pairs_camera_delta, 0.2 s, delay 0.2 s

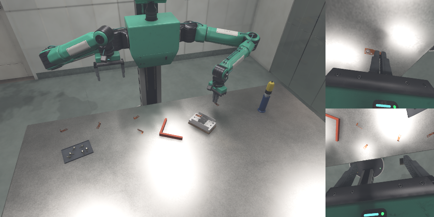R -256 -160 1117, 1 76 65, -97 17 -19, 110. L 330 -51 1419, 1 76 65, -58 -53 62, 4. Base. Camera 943, -1 -76 -65

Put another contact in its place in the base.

R: position x=+0 y=+0 z=+0 rotation rx=+0.0 ry=+0.0 rz=-0.1 | L: position x=-36 y=+46 z=-84 rotation rx=-0.3 ry=-6.6 rz=-5.8 grip=+1 | base forward=+0 left=+0 turn_left=+0.0
